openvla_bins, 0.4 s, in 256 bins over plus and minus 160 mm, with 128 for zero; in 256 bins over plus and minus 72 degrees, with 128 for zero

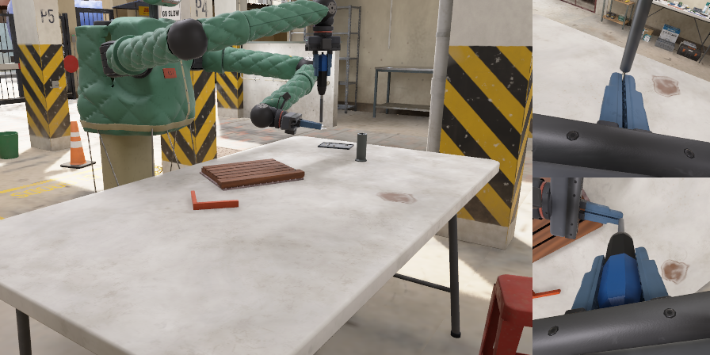R 192 -360 1689, 1 97 26, 98 -6 19, 31. L 183 -182 1740, 95 20 -23, -28 25 -93, 2. Base. Camera 470, 0 -96 -27

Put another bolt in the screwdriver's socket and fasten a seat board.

128 128 128 128 95 119 0 128 127 128 128 128 128 0 128 128 128
